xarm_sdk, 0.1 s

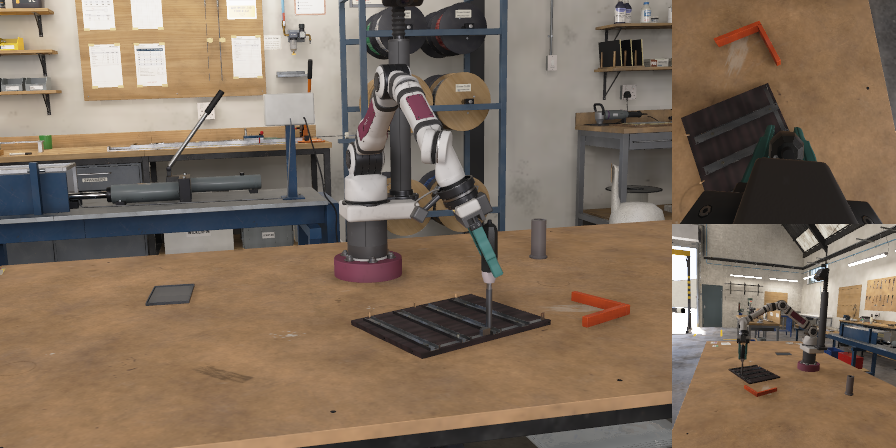R 512 119 130, 6 42 -91, 99 -14 0, 27. Camera 1698 -378 447, -97 17 -18, 18 98 -3
arm.set_servo_cartesian([511.9, 119.1, 129.5, -179.9, -24.8, 81.7])
arm.set_gripper_position(288)

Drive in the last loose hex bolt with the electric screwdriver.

arm.set_servo_cartesian([511.9, 119.1, 131.5, -179.9, -24.8, 81.7])
arm.set_gripper_position(5)
